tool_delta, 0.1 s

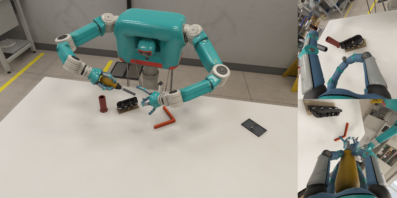R -173 652 890, 84 54 2, 53 -80 -29, 28, tips 0 -19 123, 21 0 122, 0 22 122, -21 0 122. L -13 758 890, -71 50 50, 58 0 81, 0, tips 0 6 111, 84 0 117, 0 -6 111, -84 0 117. Base. Camera 1649, 1 64 77, 100 -2 0

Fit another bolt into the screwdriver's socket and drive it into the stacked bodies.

R500501499500500500485t500526483i466498477m498465477r534498476 L500500500t500498498i500500500m500501500r501500500
